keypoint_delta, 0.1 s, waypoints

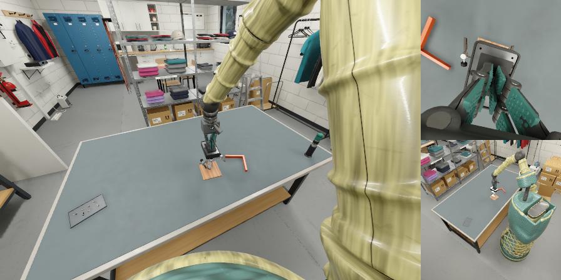R -1 474 569, 0 100 0, -96 0 -30, 7. Base. Head -9 38. Camera 711, 0 62 79, 100 0 0

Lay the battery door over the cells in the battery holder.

R500502500493500497507500502 B500500500 E499501
